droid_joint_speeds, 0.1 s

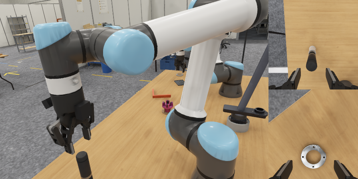R joints -48 20 114 134 90 -103, 510 -723 48, 0 0 -100, -82 58 0, 85. L joints -57 -14 112 98 90 -57, 386 667 283, 1 0 -100, 0 -100 0, 56. Camera 34 938 586, 48 -79 -38, -87 -49 -8

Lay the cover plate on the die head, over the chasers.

[0.00, 0.04, 0.02, 0.05, 0.00, 0.00, 0.05, 0.00, 0.00, 0.00, 0.00, 0.00, 0.00, 0.35]
